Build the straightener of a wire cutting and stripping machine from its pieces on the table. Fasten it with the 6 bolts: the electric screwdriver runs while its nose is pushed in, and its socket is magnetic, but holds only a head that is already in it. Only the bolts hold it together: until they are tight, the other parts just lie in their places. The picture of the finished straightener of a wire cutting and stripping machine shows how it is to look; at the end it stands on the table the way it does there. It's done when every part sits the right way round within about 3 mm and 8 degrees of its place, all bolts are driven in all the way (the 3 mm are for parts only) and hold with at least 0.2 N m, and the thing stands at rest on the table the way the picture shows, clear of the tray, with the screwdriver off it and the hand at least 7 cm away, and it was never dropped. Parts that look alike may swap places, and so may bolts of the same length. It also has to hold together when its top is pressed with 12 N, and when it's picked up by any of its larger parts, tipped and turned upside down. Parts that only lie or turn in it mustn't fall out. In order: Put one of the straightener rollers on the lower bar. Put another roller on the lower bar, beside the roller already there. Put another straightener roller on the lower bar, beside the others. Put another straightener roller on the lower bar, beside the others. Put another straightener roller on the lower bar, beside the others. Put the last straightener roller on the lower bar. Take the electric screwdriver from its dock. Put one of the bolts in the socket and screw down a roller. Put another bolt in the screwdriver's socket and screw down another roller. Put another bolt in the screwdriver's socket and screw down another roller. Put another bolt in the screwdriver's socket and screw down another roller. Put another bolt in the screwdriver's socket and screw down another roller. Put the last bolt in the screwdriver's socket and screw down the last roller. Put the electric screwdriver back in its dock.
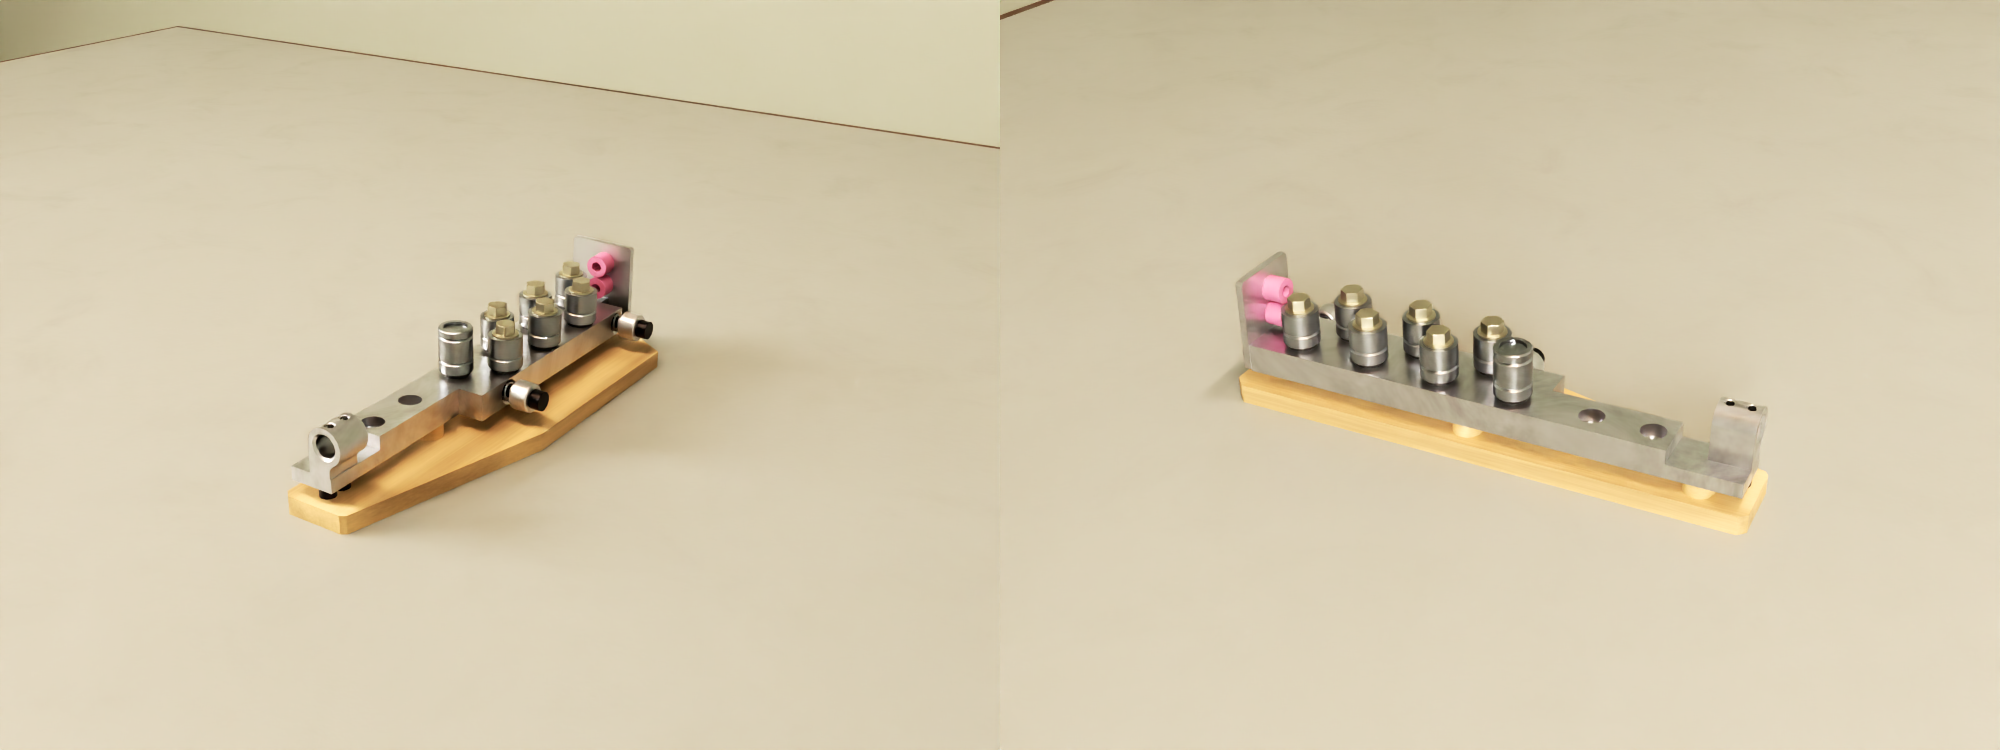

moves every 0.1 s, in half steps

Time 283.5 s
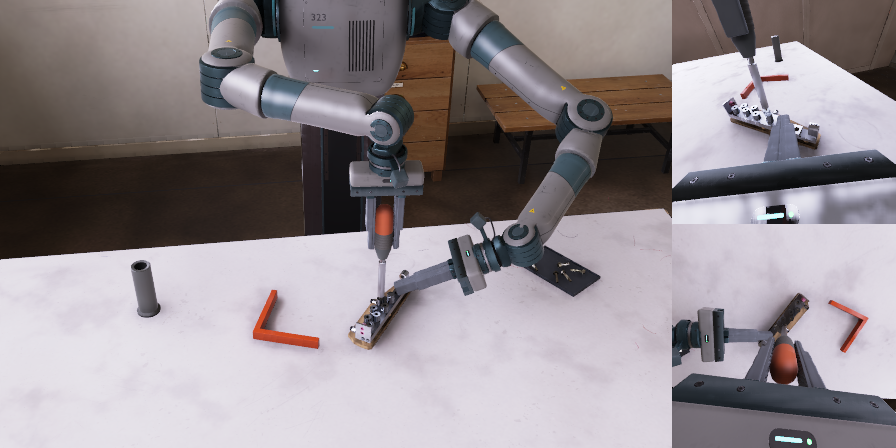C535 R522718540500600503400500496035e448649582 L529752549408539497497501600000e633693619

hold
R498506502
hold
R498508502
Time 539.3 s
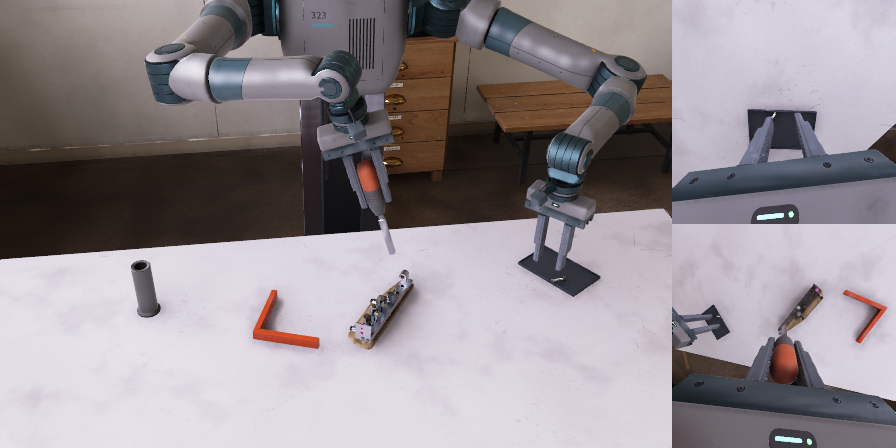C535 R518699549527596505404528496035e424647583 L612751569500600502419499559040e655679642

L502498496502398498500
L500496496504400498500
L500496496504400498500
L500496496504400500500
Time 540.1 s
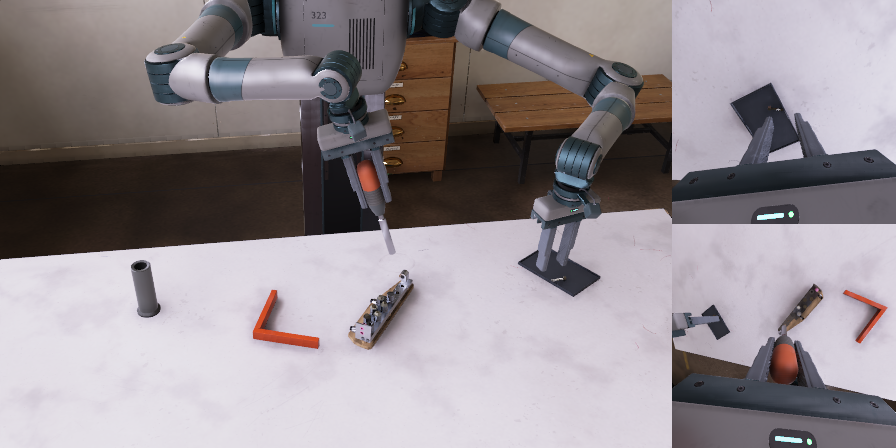C535 R518699549527596505404528496035e424647583 L613751567497600505410499456040e653682640

L500496496504398504500
L502496496504400504500
L502496496504400504500
L502498496504400504500
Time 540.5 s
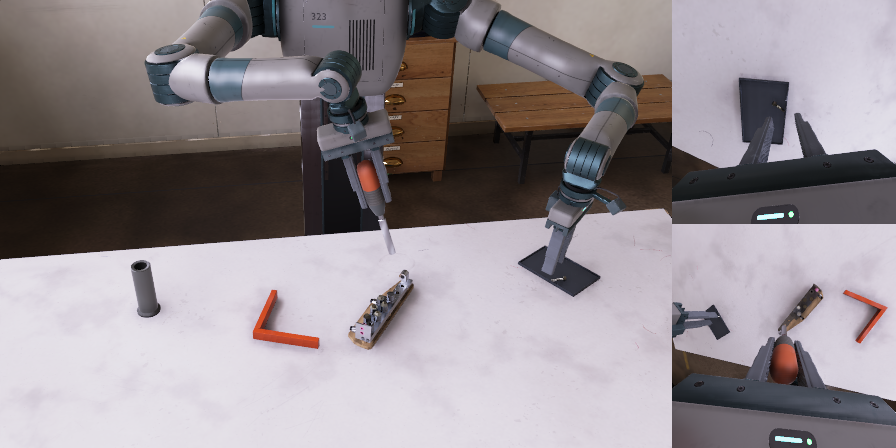C535 R518699549527596505404528496035e424647583 L614751567491600505446499416040e654682641

L502498496502398506500
L502498496502400506500
L502498496500402504500
L500496496500412504500
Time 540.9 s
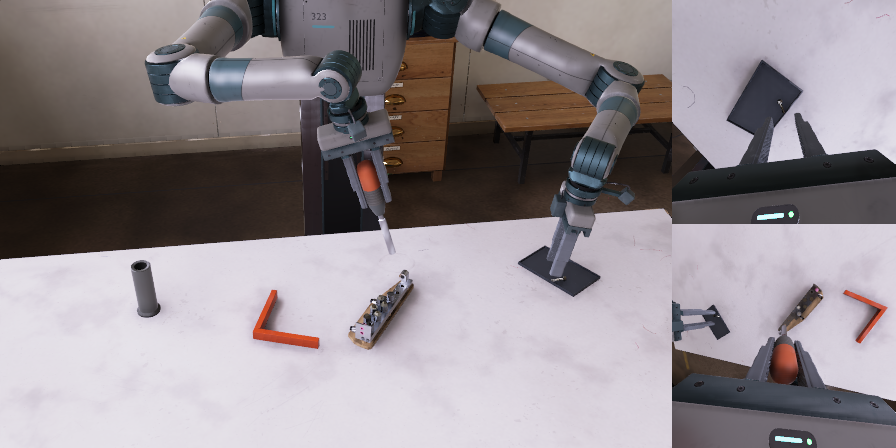C535 R518699549527596505404528496035e424647583 L614751566487599500496500400040e655683644

L500498498500424502500
L500496498500444502500
L498498500500466500500
L498498500
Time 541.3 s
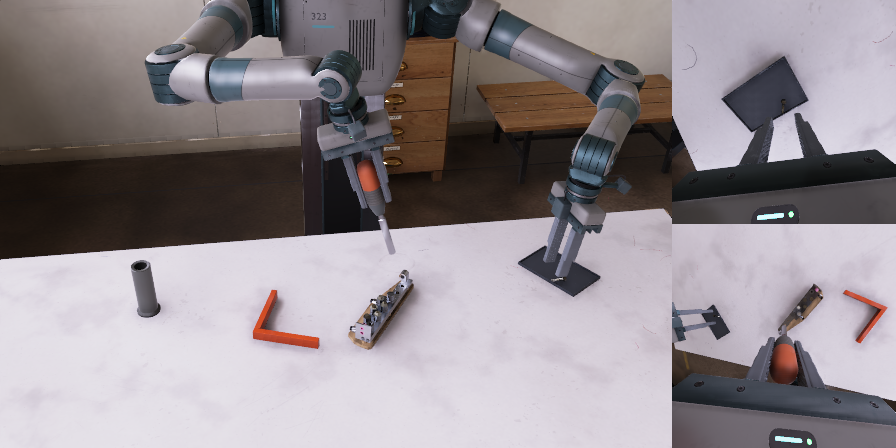C535 R518699549527596505404528496035e424647583 L614751565487599496530500405040e656683647

hold
hold
hold
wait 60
L498496502498500502474
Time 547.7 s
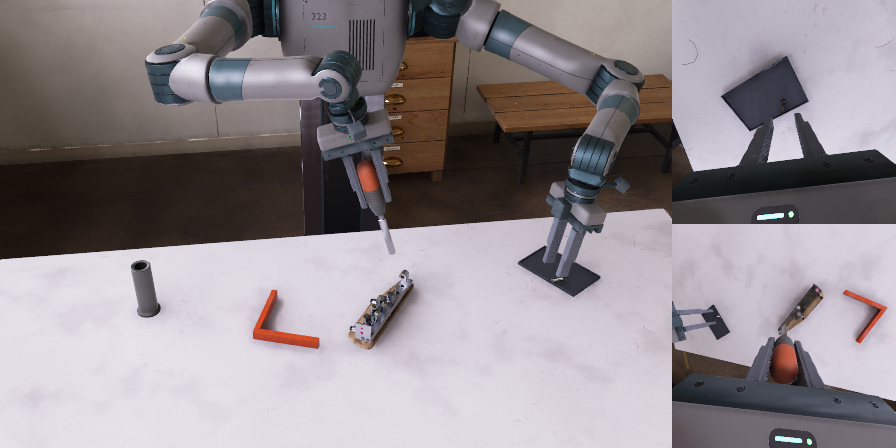C535 R518699549527596505404528496035e424647583 L614751565487599496532500405040e656683647

L498502504496498510500
L500510504491496526500
L502518506485494546500
L504522504476492563500
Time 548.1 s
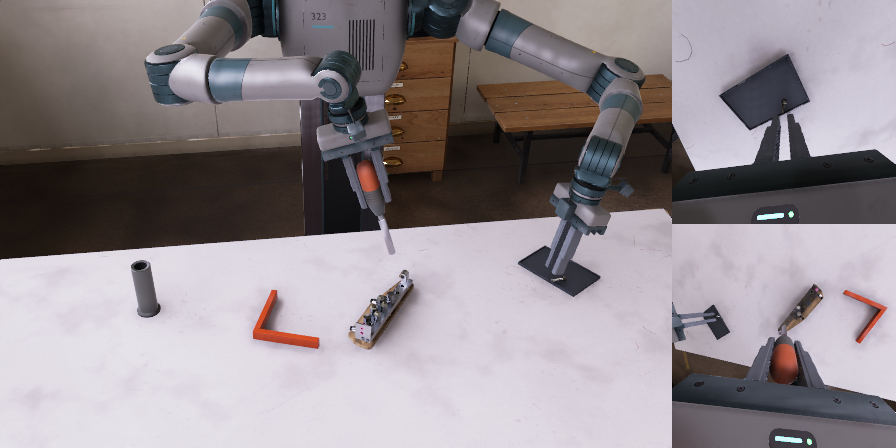C535 R518699549527596505404528496035e424647583 L614753565477597492534500406014e658683651

L506520504474492563500
L506518502476492553500
L506516500483494536500
L504516500489496520500
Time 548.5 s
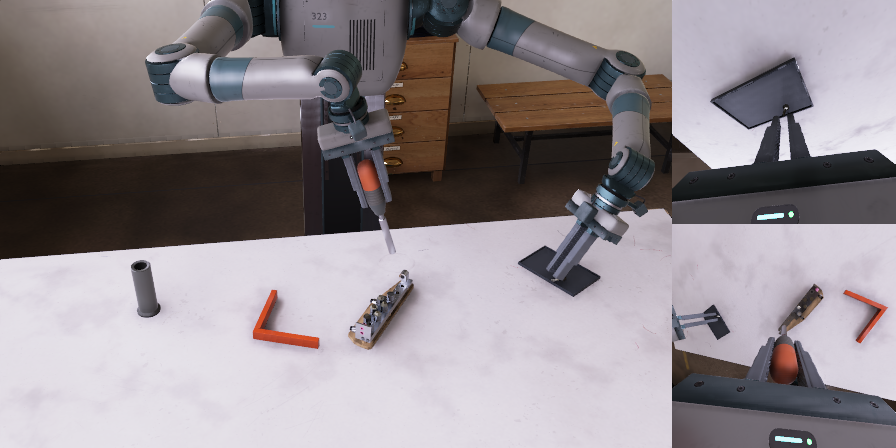C535 R518699550527596505404528496035e424647583 L615756566450584480537500407014e662684662

L500514500
L498512500
hold
hold
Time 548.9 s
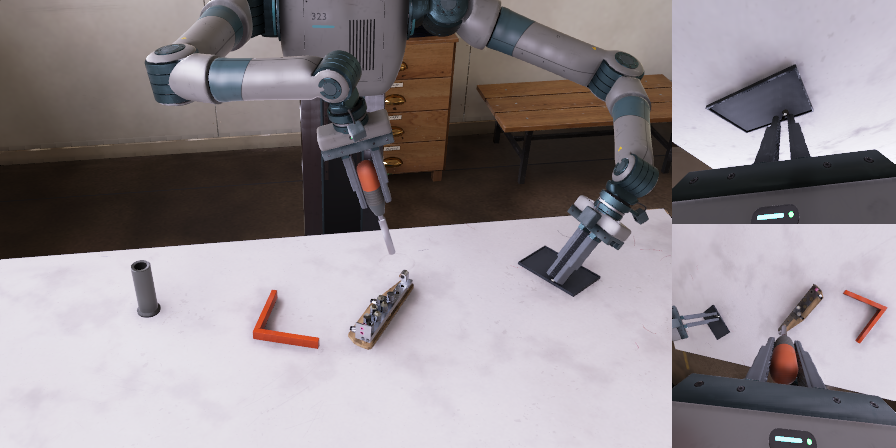C535 R518699549527596505404528496035e424648583 L615759566447582478538500407014e662685663

hold
hold
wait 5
L500500502500500500486
hold
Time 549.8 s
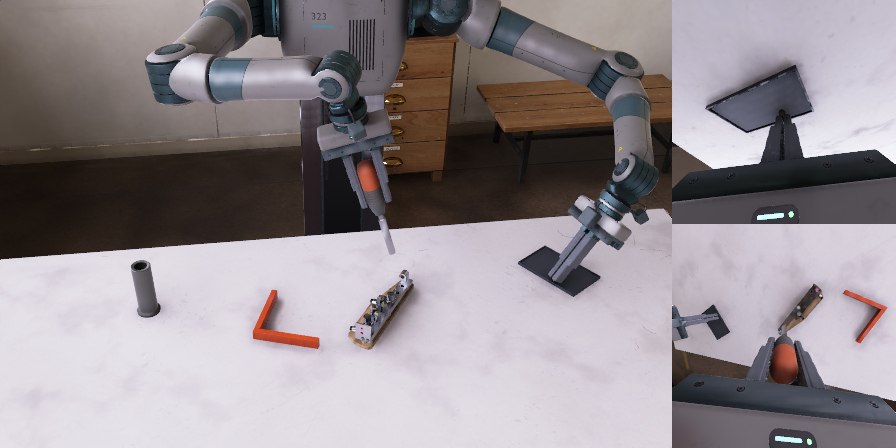C535 R518699549527596505404528496035e424648583 L615759566447582478538500407003e662685663

hold
L498500502
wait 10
L502494502
L506488504
